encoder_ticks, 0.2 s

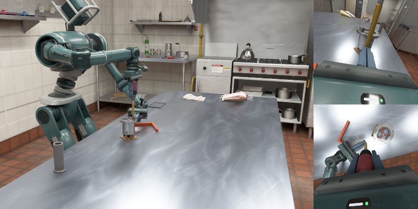R joints 85 31 -84 99 -95 94 -106, 462 -106 223, 2 -1 -100, -12 -99 0, 36. L joints 31 17 -60 70 -47 37 -104, 460 -97 71, 14 -98 -11, -99 -14 1, 2. Torso joints 420. Base. Camera 1095 -1598 553, -31 92 -24, 95 32 1
3014,2406,1092,3175,973,3115,842,36,2406,2237,1360,2842,1517,2470,866,2,420,0,0,2048

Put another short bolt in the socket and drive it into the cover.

3014,2407,1092,3179,973,3115,845,0,2405,2237,1361,2842,1518,2471,864,3,420,0,0,2048
